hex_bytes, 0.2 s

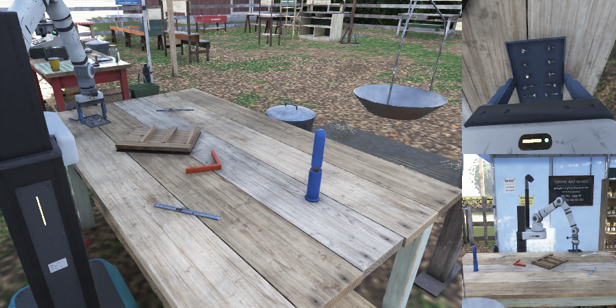R -646 511 1437, 0 100 1, -71 0 -70, 96. Base. Camera 578, 0 44 90, 100 0 0

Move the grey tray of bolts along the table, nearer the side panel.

83D8988128047FF868383800800800
